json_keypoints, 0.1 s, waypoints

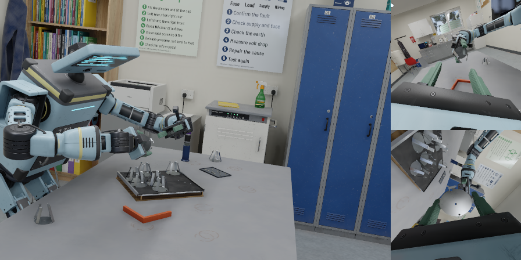R 517 -111 256, 0 98 -20, -59 16 79, 74. L 538 70 275, -1 -100 0, -87 1 -50, 66. Base. Camera 1172 -1568 649, -29 94 -20, 94 32 11
{"right": {"points": [517.3, -228.4, 281.0, 544.7, -118.6, 219.4, 489.5, -103.3, 293.6]}, "left": {"points": [539.4, 190.1, 275.0, 501.3, 70.5, 253.6, 575.4, 69.8, 296.3]}, "base": [0.0, 0.0, 0.000]}

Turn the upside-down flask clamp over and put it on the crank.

{"right": {"points": [532.5, -168.7, 276.8, 554.8, -50.6, 235.4, 510.6, -47.1, 306.6]}, "left": {"points": [539.4, 190.2, 274.9, 501.3, 70.5, 253.5, 575.4, 69.9, 296.3]}, "base": [0.0, -0.1, 0.000]}
